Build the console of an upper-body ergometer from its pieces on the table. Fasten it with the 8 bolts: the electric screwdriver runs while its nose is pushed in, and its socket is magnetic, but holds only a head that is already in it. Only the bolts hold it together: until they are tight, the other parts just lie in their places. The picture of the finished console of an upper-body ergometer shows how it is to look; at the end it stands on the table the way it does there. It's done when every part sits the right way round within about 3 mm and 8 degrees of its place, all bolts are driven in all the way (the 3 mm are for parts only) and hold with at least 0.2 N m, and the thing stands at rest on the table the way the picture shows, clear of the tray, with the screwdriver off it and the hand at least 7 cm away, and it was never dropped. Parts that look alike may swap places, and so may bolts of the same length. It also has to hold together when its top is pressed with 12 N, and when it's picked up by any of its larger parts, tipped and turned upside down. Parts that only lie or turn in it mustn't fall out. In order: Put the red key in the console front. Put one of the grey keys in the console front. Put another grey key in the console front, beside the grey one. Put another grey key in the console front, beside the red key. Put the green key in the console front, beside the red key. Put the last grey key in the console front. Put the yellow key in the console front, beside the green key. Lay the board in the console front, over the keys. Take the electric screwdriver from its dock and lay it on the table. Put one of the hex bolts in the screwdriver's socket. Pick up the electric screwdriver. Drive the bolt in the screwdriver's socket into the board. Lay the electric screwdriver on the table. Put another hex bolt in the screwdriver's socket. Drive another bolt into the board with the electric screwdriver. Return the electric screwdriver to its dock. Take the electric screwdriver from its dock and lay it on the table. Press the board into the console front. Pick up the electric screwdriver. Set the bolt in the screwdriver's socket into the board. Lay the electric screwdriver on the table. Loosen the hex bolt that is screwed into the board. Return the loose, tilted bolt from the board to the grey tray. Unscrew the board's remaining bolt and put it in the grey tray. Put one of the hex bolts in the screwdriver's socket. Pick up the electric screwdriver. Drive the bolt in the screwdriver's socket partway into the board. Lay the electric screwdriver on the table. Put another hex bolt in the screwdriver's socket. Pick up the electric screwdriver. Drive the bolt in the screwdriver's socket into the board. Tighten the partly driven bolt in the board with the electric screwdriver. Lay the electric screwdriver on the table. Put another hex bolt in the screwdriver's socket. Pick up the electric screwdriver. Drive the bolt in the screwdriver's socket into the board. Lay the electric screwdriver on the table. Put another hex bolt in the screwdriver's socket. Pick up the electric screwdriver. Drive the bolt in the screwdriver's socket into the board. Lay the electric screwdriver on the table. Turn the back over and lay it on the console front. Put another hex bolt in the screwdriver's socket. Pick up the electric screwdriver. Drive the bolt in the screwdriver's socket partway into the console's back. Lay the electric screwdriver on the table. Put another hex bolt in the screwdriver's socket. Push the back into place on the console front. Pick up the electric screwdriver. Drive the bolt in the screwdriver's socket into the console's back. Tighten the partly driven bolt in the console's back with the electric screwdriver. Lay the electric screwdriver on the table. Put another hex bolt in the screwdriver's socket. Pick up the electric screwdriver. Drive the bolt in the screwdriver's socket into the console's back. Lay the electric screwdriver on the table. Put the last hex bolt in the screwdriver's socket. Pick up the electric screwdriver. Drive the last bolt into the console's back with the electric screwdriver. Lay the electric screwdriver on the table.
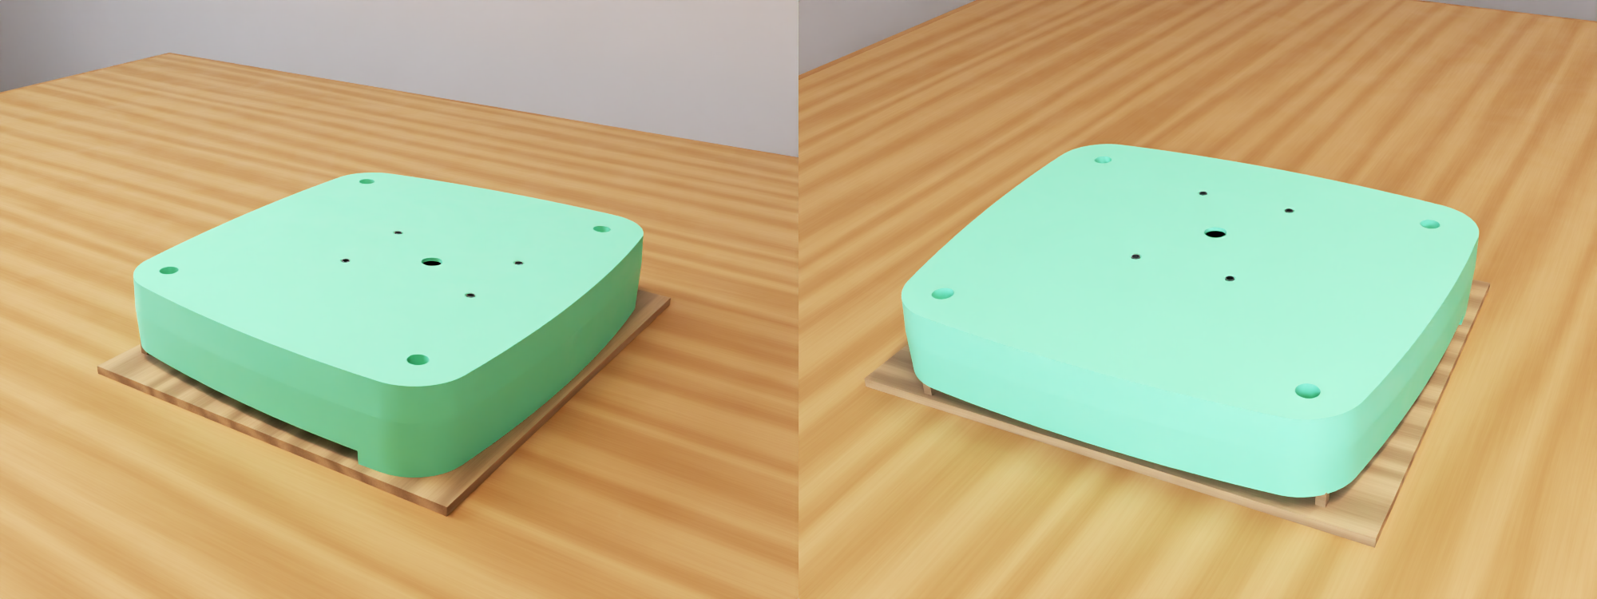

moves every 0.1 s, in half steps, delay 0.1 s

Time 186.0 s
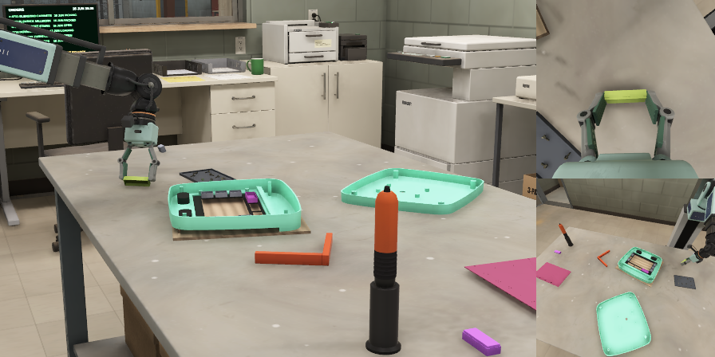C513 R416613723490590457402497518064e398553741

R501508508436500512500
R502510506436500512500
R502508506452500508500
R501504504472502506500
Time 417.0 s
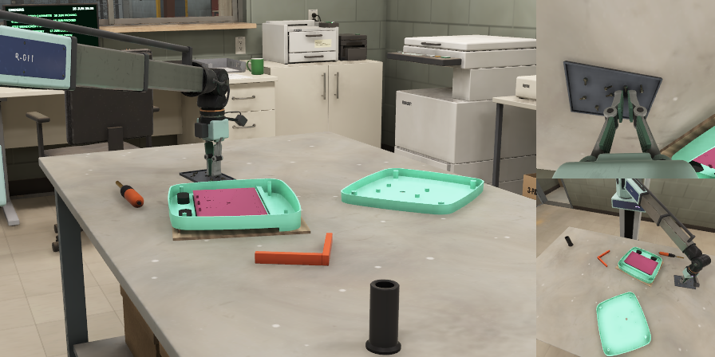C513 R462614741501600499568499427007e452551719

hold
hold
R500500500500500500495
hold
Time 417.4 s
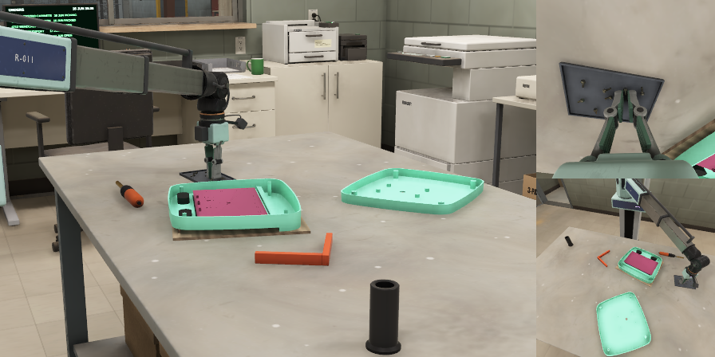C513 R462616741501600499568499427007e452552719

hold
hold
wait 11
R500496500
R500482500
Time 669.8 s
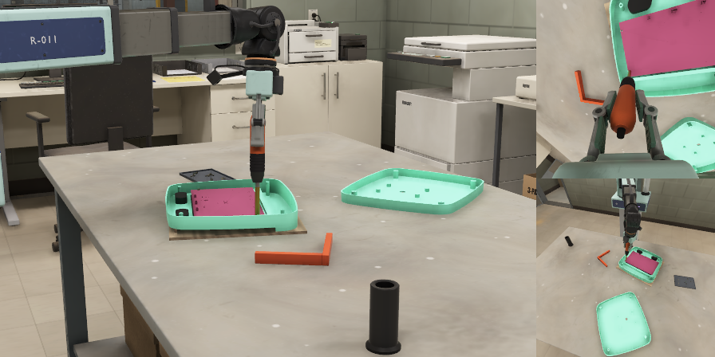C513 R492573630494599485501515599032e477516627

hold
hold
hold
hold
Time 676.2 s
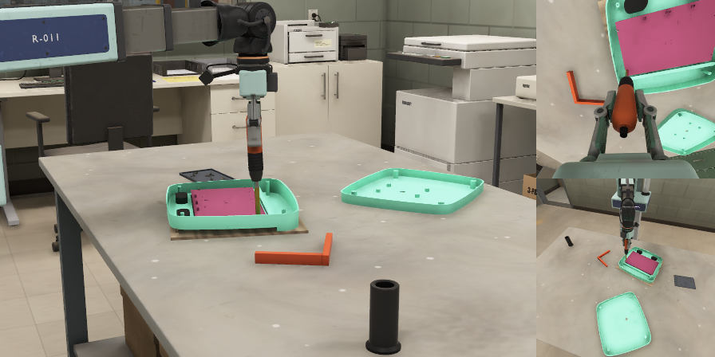C513 R490572627500600500500500600029e471513615

hold
hold
hold
hold
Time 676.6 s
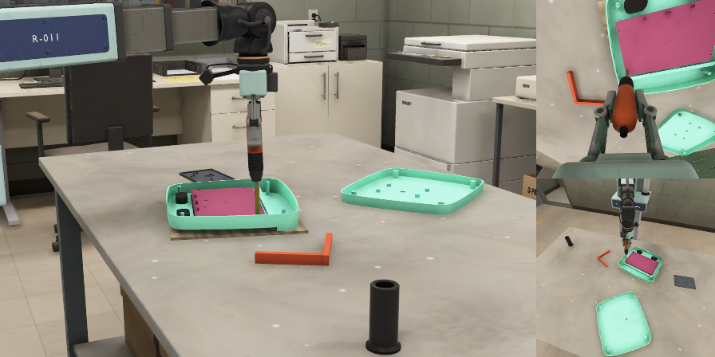C513 R490572627500600500500500600030e472513615

hold
hold
hold
hold
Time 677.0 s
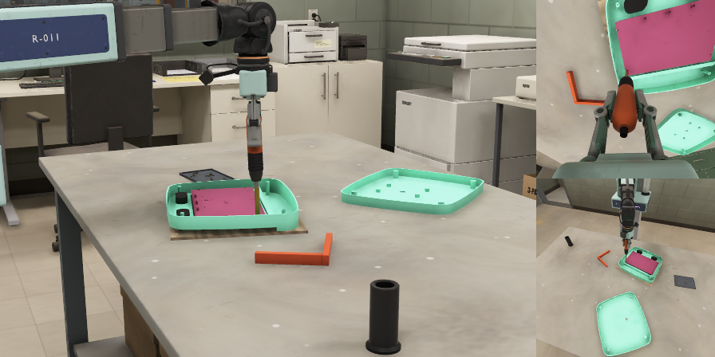C513 R490572627500600500500500600030e472513615

hold
hold
hold
hold
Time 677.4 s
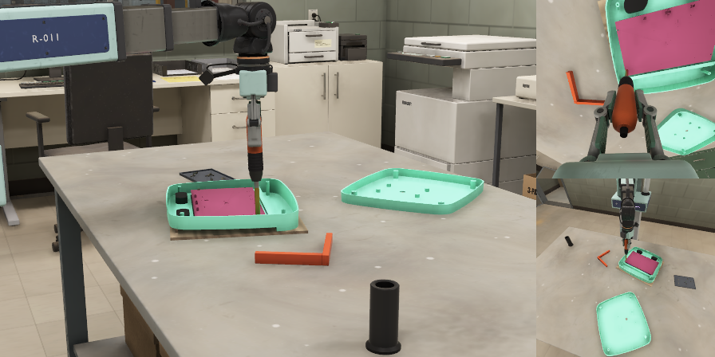C513 R490572627500600500500500600030e472513615

hold
hold
hold
hold
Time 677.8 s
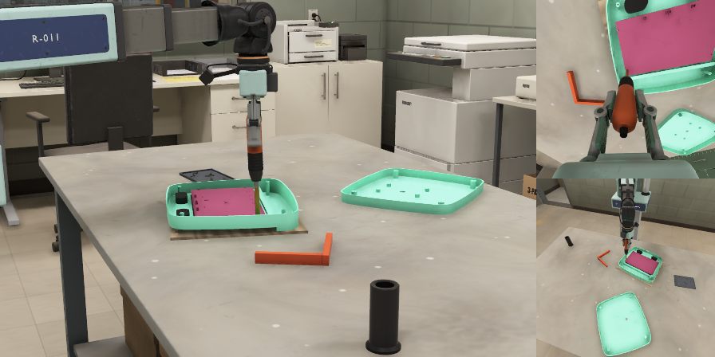C513 R490572627500600499501501600030e472513615

hold
hold
hold
hold
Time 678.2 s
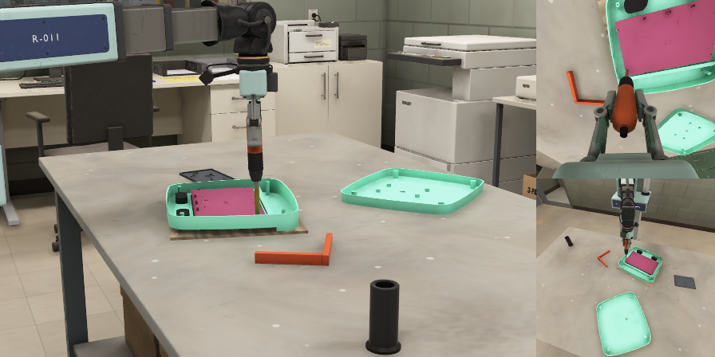C513 R490572627500600500500500600030e472513615

hold
hold
hold
hold
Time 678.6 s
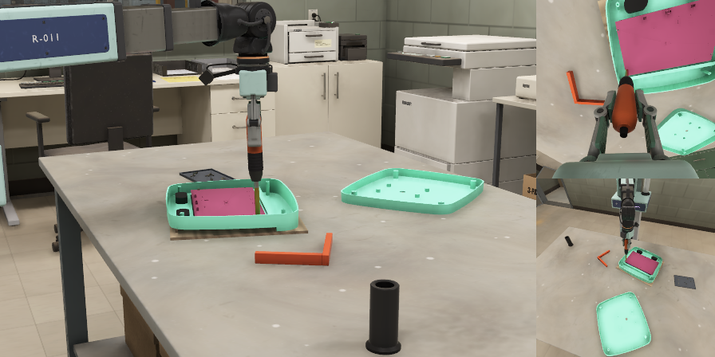C513 R490572627500600500500500600030e472513615

hold
hold
hold
hold
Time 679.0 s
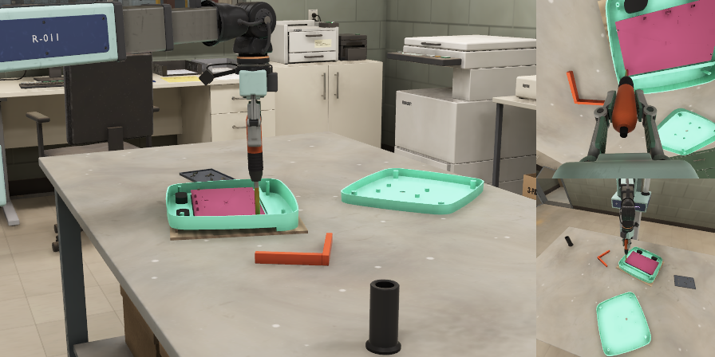C513 R490572627500600500500500600030e472513615

hold
hold
hold
hold
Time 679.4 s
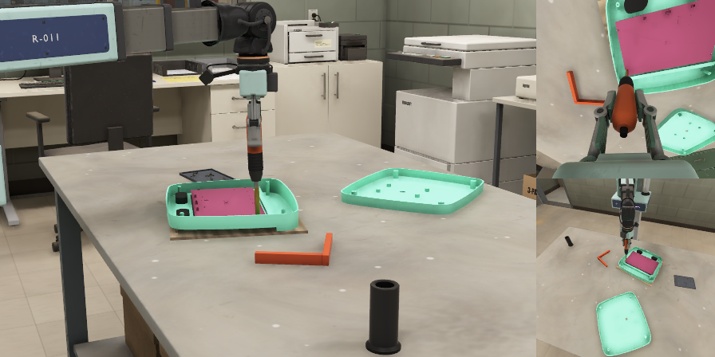C513 R490572627500600500501500600030e472513615

hold
hold
hold
hold
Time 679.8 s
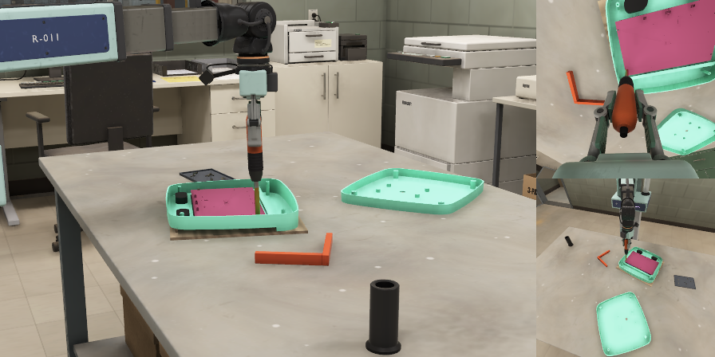C513 R490572627500600500500500600030e471513615

hold
hold
hold
R500500500492488501500
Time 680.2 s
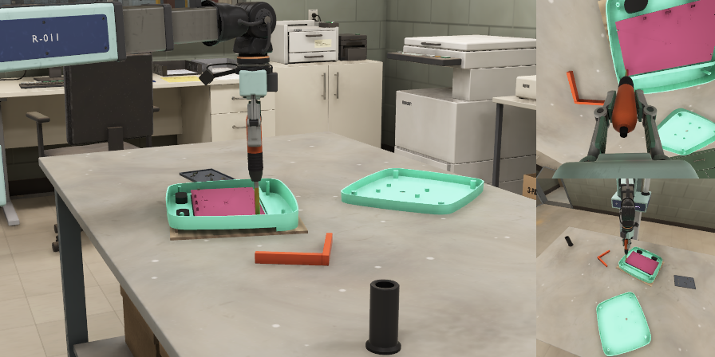C513 R490572627500600500500500600030e472513615

R500500500490446502500
R501500502489404500500
R501502502487374501500
R501500502487364499500
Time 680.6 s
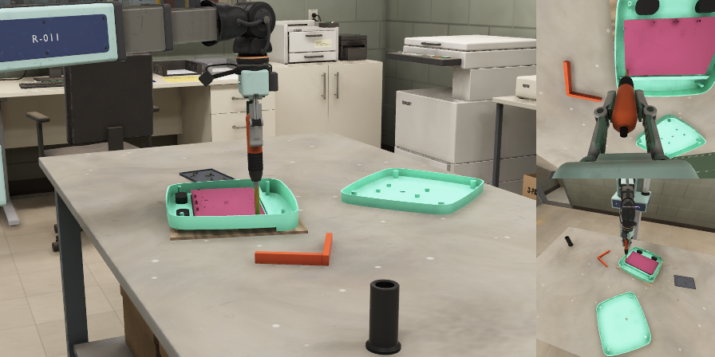C513 R491572627500600499475501597030e471513615

R501500502486362497500
R501500502488362496500
R501500502488362496500
R503500501490360495500
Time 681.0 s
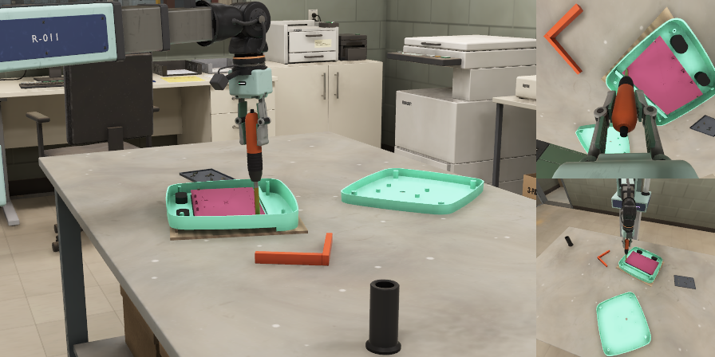C513 R491572627503600498412504548030e469513614

R503500503492360495500
R503500503493360494500
R503502503493362494500
R501500504495362493500
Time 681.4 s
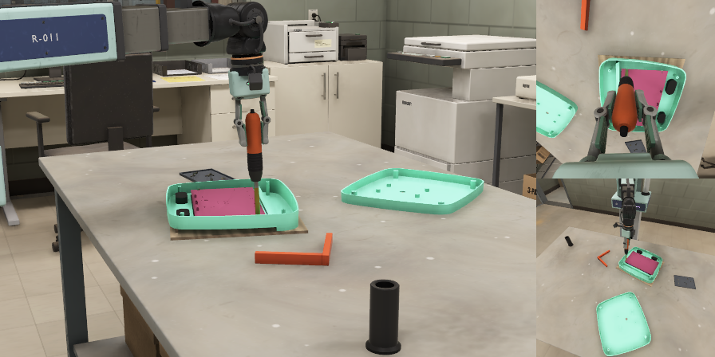C513 R492572628506600499406505467030e468513613

R501500504496362495500
R501500504496362495500
R502500506497360497500
R502500506497374499500
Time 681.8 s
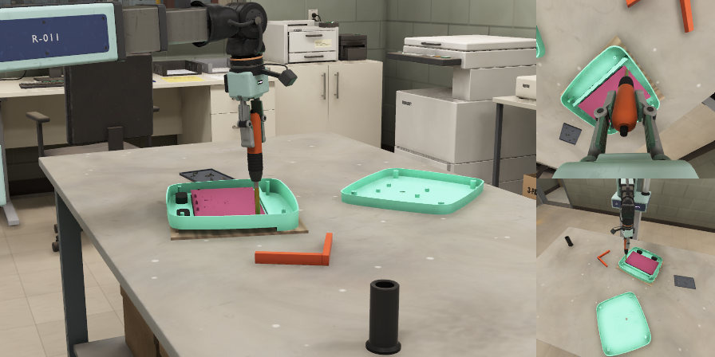C513 R492572628507600503460505409030e467513611

R502500506500416500500
R500500506502458499500
hold
hold
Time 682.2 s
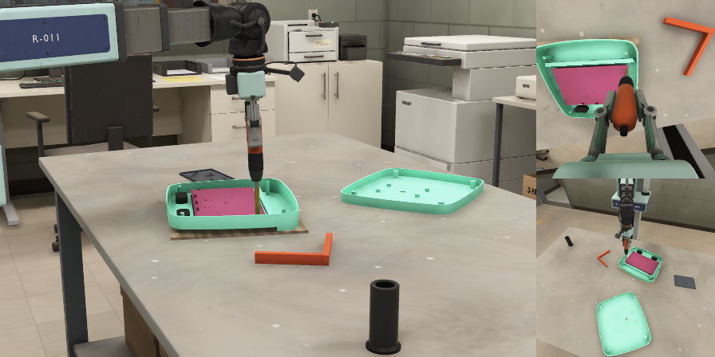C513 R492572629506600504515503401030e468513610

hold
hold
hold
hold
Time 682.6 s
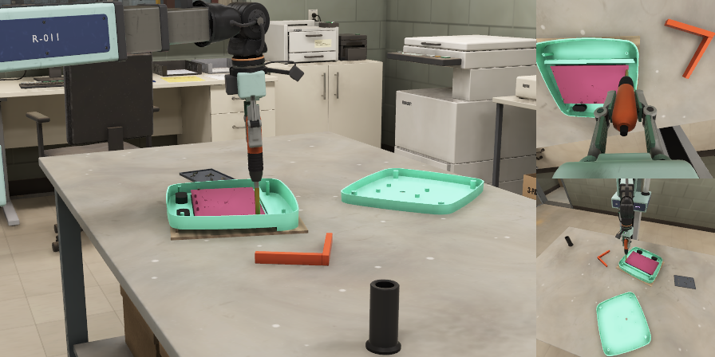C513 R491572629506600504517503402029e468513610

hold
hold
hold
hold
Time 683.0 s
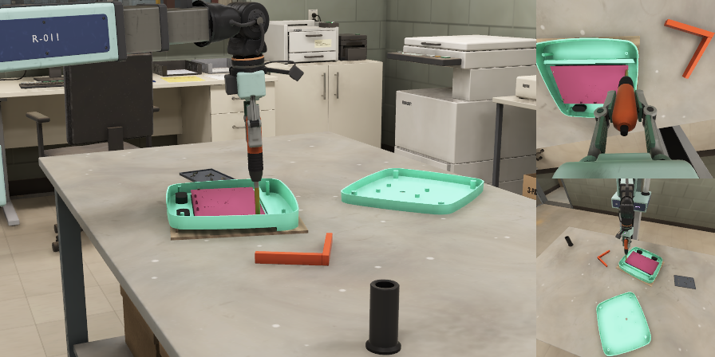C513 R491572629507600504517503402030e468513610

hold
hold
R500504506
R500502506
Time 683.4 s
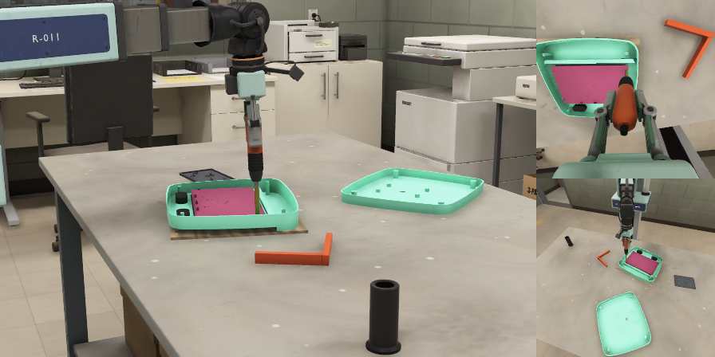C513 R491572629506600505517503402030e468513610

hold
hold
hold
hold
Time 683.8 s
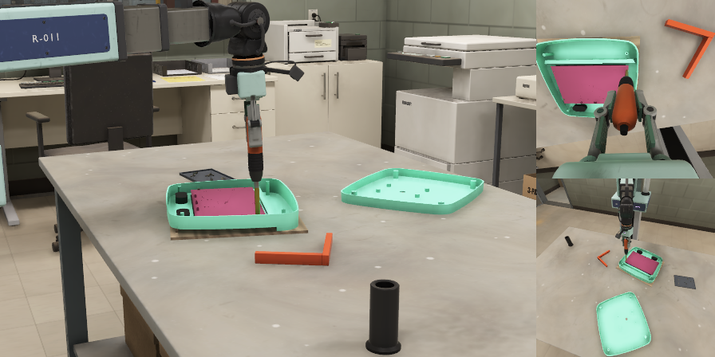C513 R492572629507600505517504402030e468513610

R500504506
R500502506
hold
hold
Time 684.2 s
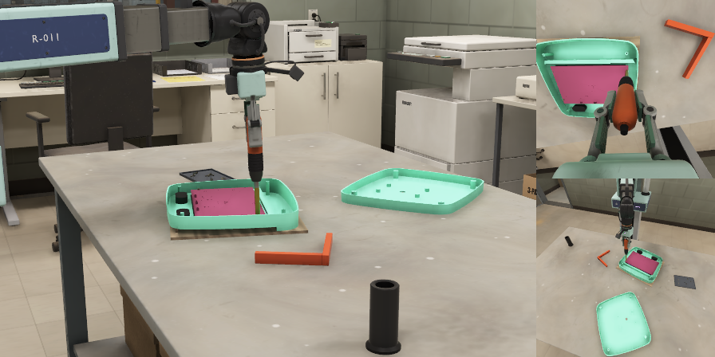C513 R492572629507600504517503402030e468513610

hold
hold
hold
hold
